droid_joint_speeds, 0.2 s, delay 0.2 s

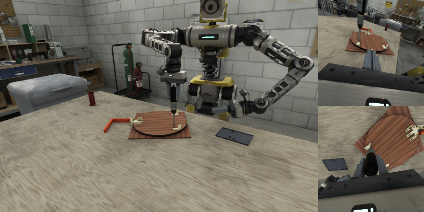R joints 92 11 -102 68 -83 81 -124, 519 -34 189, 0 0 -100, 0 -100 0, 31. L joints 27 60 -69 95 -7 37 -130, 392 132 99, 31 -94 -16, -95 -31 0, 2. Torso joints 441. Base. Camera 1280 328 481, -80 -47 -37, -49 87 -4

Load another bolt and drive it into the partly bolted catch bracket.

[-0.03, -0.02, -0.01, -0.03, -0.01, -0.02, -0.01, 0.81, 0.01, -0.01, 0.00, -0.01, 0.00, 0.00, 0.01, 1.00, 0.000, 0.000, 0.000, 0.00]
